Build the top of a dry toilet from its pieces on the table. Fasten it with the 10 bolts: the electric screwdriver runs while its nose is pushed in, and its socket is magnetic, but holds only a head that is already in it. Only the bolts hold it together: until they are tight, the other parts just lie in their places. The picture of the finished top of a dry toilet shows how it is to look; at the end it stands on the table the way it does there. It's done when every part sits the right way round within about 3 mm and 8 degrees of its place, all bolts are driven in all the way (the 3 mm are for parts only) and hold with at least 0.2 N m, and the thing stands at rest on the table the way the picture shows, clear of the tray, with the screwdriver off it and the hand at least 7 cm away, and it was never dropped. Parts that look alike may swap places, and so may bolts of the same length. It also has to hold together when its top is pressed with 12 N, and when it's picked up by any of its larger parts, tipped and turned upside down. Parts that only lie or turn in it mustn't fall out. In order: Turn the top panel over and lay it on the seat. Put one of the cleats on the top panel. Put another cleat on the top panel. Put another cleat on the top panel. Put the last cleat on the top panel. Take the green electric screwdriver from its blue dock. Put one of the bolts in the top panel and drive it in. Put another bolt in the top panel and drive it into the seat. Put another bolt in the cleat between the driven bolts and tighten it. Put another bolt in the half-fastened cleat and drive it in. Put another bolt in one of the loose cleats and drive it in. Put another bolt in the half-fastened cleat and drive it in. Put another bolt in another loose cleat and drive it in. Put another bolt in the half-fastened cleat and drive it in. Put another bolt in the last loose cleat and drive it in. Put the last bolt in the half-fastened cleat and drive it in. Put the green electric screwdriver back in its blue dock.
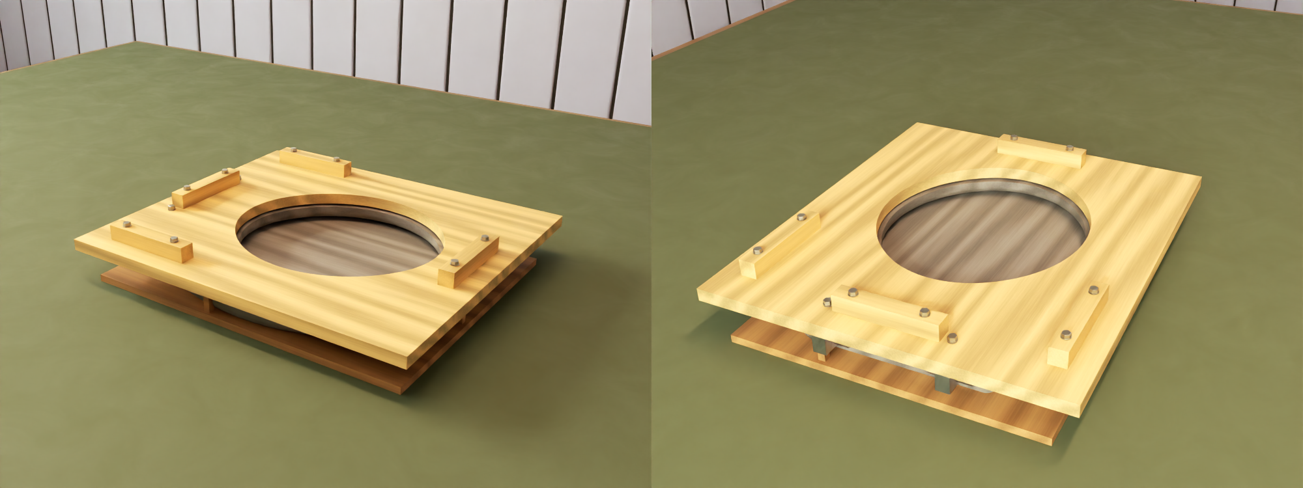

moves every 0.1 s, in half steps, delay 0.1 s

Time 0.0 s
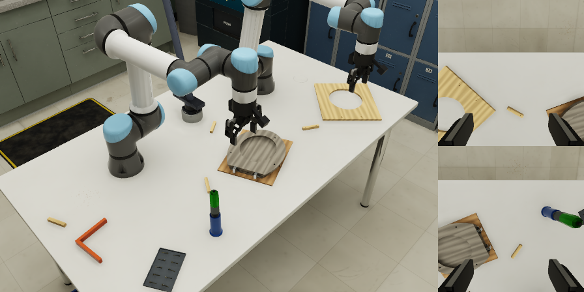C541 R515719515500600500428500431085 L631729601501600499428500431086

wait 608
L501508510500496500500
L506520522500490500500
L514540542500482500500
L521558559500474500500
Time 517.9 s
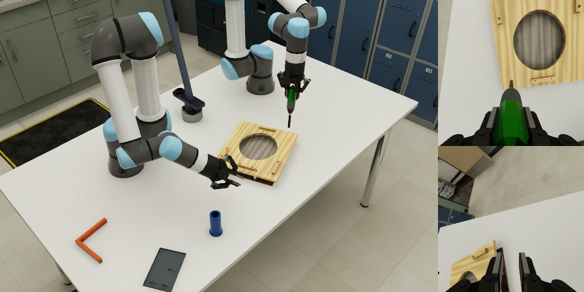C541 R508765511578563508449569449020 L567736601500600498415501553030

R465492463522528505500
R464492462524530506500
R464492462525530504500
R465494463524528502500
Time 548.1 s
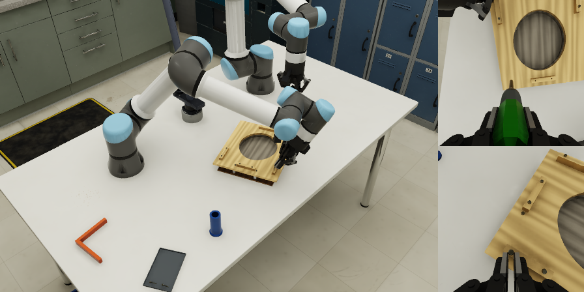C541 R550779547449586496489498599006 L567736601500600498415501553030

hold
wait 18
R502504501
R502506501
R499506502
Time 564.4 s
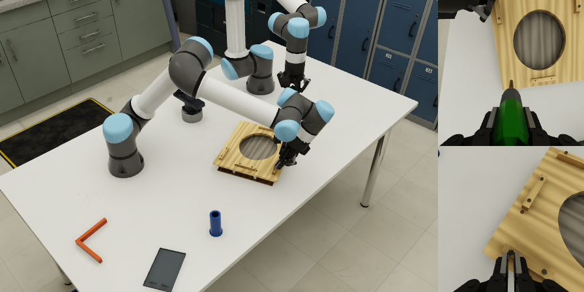C541 R550781547449586496489498599006 L567736601500600498415501553030

hold
hold
hold
hold
hold
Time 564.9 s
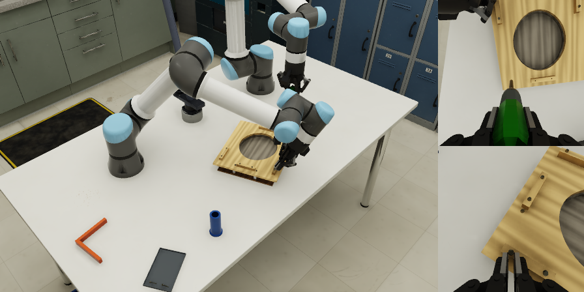C541 R550782547449586496489498599006 L567736601500600498415501553030

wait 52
R500502500
R500506500
R500506500
R500506500
hold
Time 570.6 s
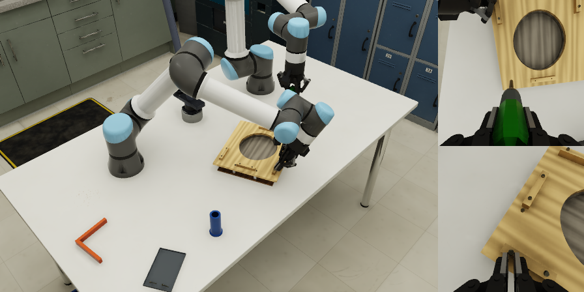C541 R550783547449586496489498599006 L567736601500600498415501553030

R500502500500500500515
R500500500500500500505
hold
R499500502
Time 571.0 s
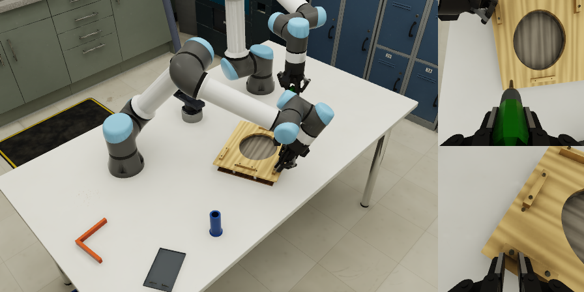C541 R550783547449586496489498599011 L567736601500600498415501553030

hold
R499490502
R499478502500500500509
R492464493499500497500
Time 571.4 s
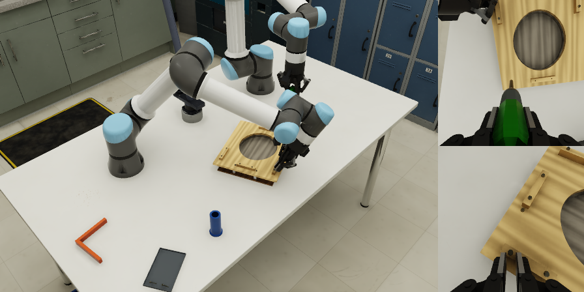C541 R550783547449586496489498599011 L567736601500600498415501553030

R481458481498502492500
R461462459497506485500 L497498494
R440472438494510478500 L494496481
R430482428492512473500 L485494460
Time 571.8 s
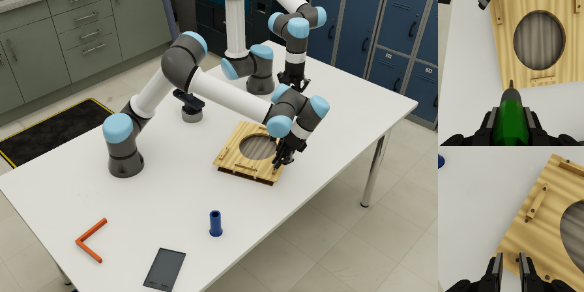C541 R546775543455589495491500600020 L567736600500600498415501553030

R428488427491512470500 L474492438
R428490427493512471500 L468494421
R428486427491512470500 L465496409
R428482427491510470500 L465500404
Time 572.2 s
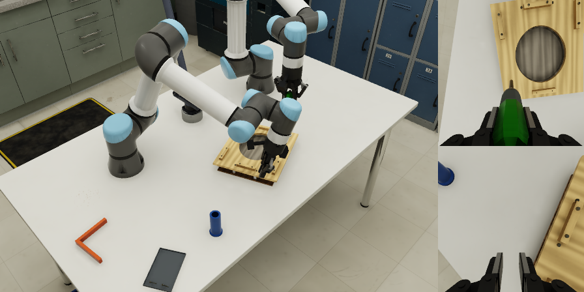C541 R531772527473596494501506600020 L562735588500600498415501552030

R427482429490510472500 L467502405
R425484428490512472500 L468500403
R427484429492512473500 L466494402
R426484426492512473500 L464494403
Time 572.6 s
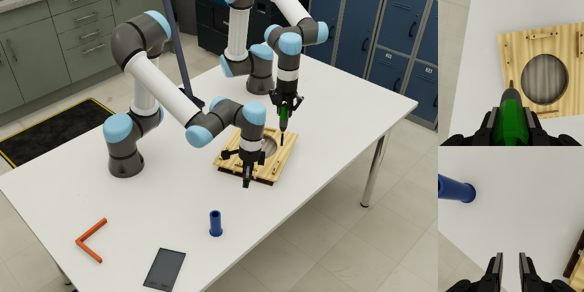C541 R513768509496599489513512598020 L554735564500600498415501553030

R431488426490510472500 L463496408
R431494426490510472500 L473506428
R428500427492512473500 L487518461
R426504426492512473500 L496518486
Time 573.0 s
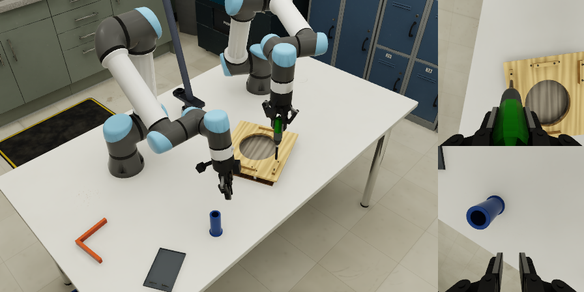C541 R498766493516597482523513596020 L547736547500600498415501552030

R423508424492512473500
R423514424492512473500 L500498500
R425518428492512473500
R428520427492512473500
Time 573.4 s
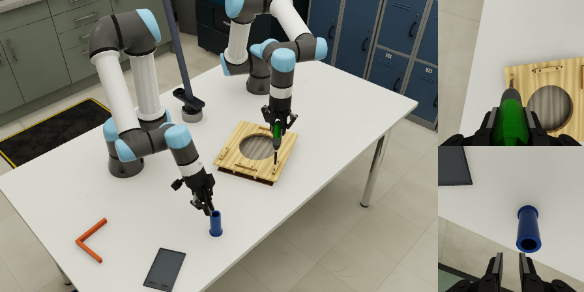C541 R483767479532592476533513593020 L547737546500600497415501553030

R429518425490512472500
R432520425490512472500
R433524425492512473500
R431524426492512473500
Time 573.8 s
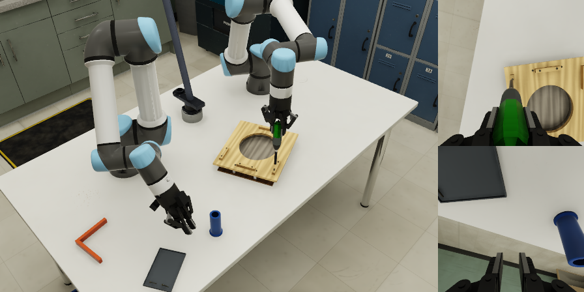C541 R466772461549580466545510589020 L547737546500600497415501552030

R426522426492512473500
R424524425493512471500
R426524426491510470500
R440530434493510476500
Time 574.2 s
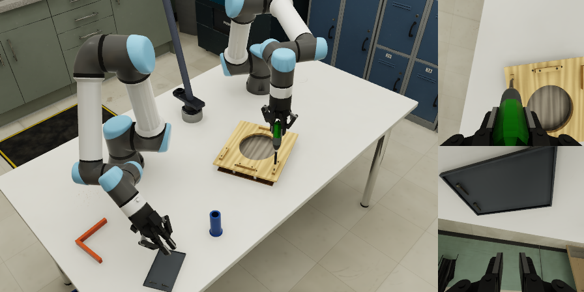C541 R450776445561567458554504584020 L547737546500600497415501552030

R462538448494508481500
R485540465497504489500
R501536482
R507524495
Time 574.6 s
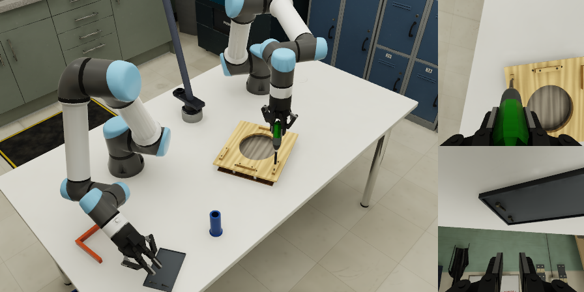C541 R443784435566558453557500582020 L547737546500600498415501553030

hold
hold
L500498500
hold
hold
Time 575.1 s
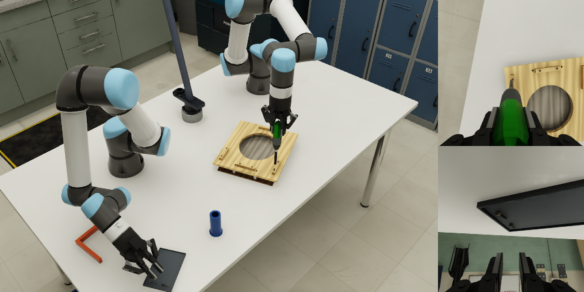C541 R444786435567558453558500582020 L547737546500600498415501552030

hold
hold
hold
R500500500
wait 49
R501504498500500500491 L499502502
R504510497 L500510504
R506520497 L499518506
R512528495 L499522506
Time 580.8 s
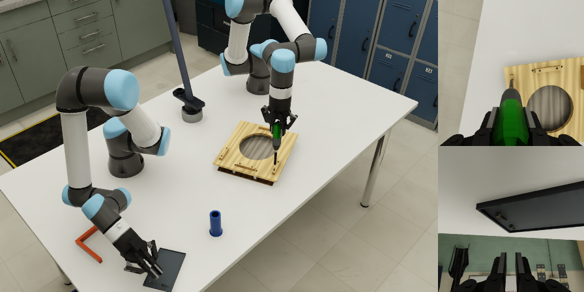C541 R444787434566558453558500582011 L547739546500600498415501553030

R513534493 L499522506
R511532492 L500520504
R510528494 L501518503
R506518497498502499500 L499514502
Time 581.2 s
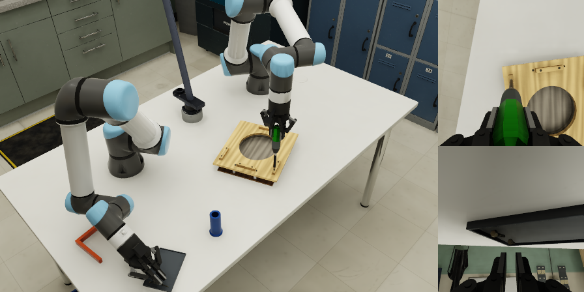C541 R447794433566558453558500582011 L547744548500600498415501553030

R502510501 L500508500
R500504504 L500510500
R501504507 L502514501
R502502508 L502514501
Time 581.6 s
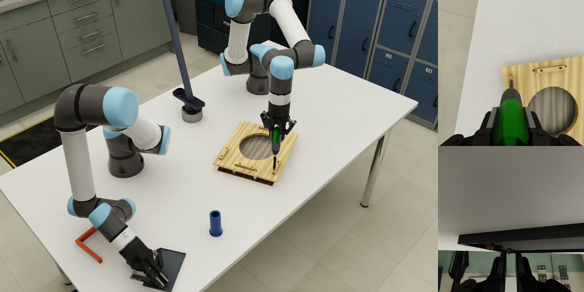C541 R447796433566557452558501581011 L547746548500600497415501553030

R502502508
R502504505 L499512502
R501506503
hold
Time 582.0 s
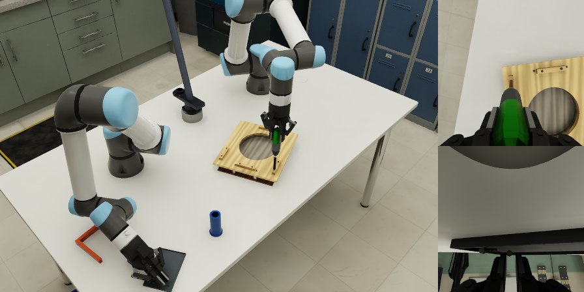C541 R448796435566557452558501581011 L547746548499600497415501553030

hold
R500504500502500501489
hold
hold
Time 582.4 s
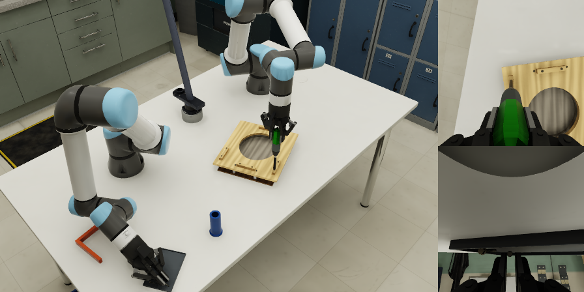C541 R448796435566558452558500581006 L547746548499600497415501553030

R501504498500500500500
hold
hold
hold
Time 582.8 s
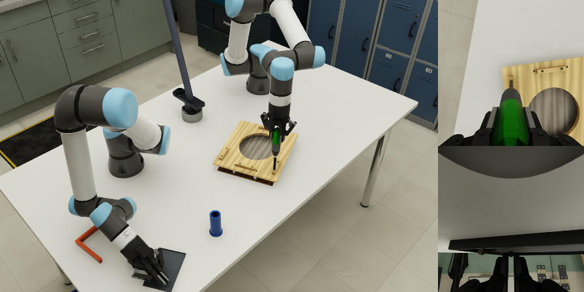C541 R448797435567557452558500581006 L547746548499600497415501553030

hold
hold
hold
hold
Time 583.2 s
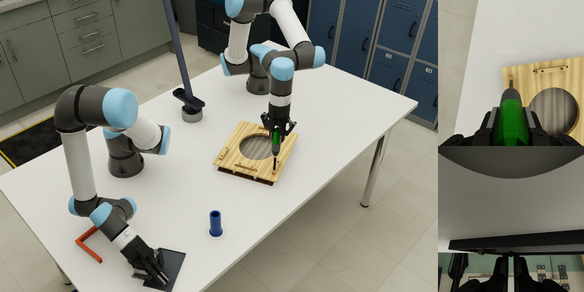C541 R448797435567557452558500581006 L547747548499600497415501552030

hold
hold
hold
hold
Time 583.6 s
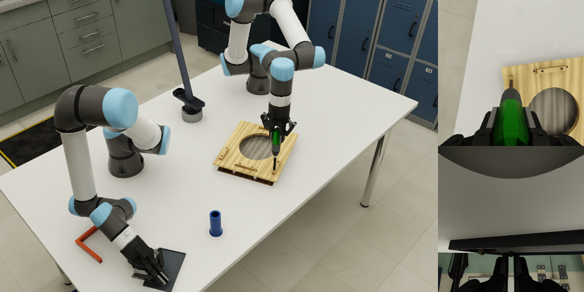C541 R448797435567557452558500581006 L547747548499600497415501552030

hold
hold
R500496500 L501508503
R500484500
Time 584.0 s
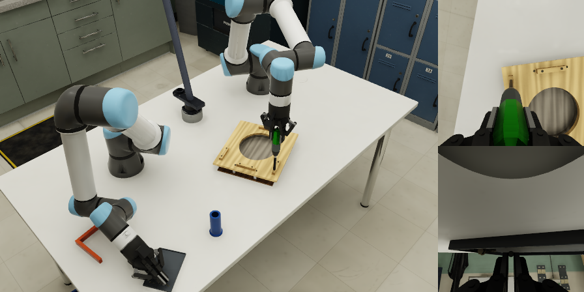C541 R448796435567557452558500581006 L547747548499600497415501553030

R504464502
R503448506501498503500 L499508502
R509446521500494509500
R518458542497488514500
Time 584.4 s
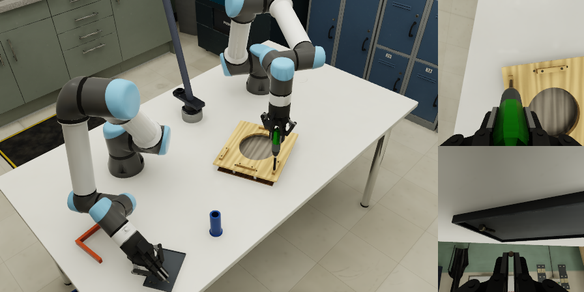C541 R448788436566558453557501582006 L547747548499600497415501552030

R530474562496482520500 L499508502
R536486576496478525500 L497508501
R539490584496476528500
R541492584496474528500
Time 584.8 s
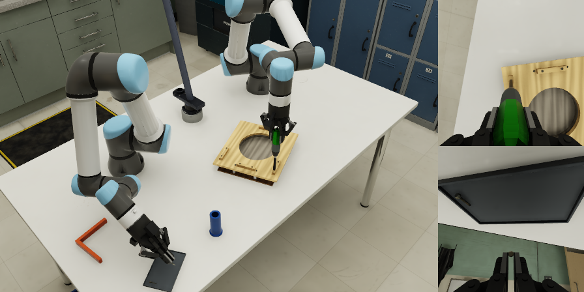C541 R455783450563566459545513589006 L547747548500600497415501552030

R543490585496474529500
R540490585496474529500
R538490586494474528500
R539490584494474528500 L499508502
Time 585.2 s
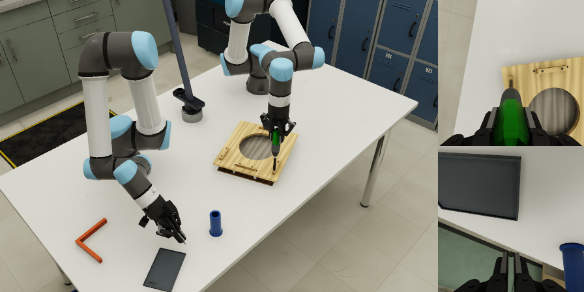C541 R463781468555577467523524594006 L547747548500600497415501552030

R538490582496476528500
R540490581496476528500
R541492584495476527500 L502508501
R538492582495476527500 L502506501
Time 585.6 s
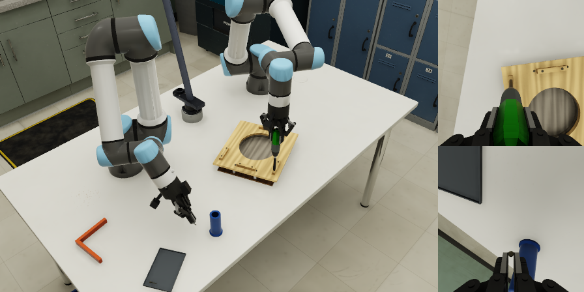C541 R472779486543586472500531595006 L547747548500600497415501552030

R537490583495474527500
R538488582496474528500 L500506500
R538488582496476529500 L500508500
R537490583494476528500 L500508500
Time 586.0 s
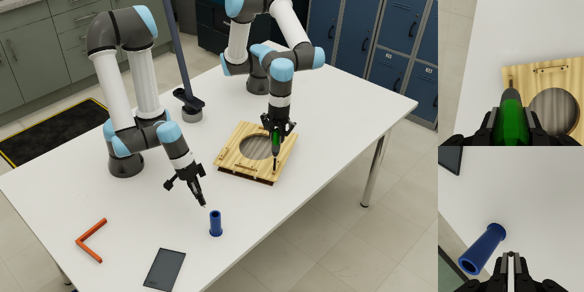C541 R480777504530592475476533591006 L547747548499600497415501552030

R536490585495476527500 L501508503
R538492586496476528500
R539492584495474527500
R537492583495474527500
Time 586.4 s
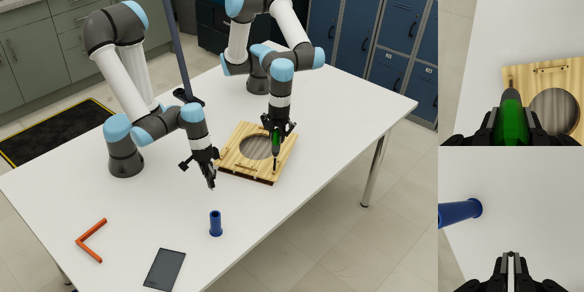C541 R488775523515595474453530583006 L547748548499600497415501553030

R536490581497476526500
R539488584497476526500 L499508502
R539490584496476528500
R539492584495476527500 L499508502
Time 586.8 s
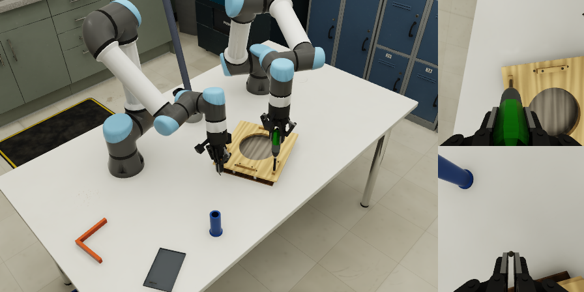C541 R496772541501596471433522571006 L547748548500600497415501552030

R539494580495476527500
R539490580496476528500
R539488580496476528500 L500508500
R541488579495476527500
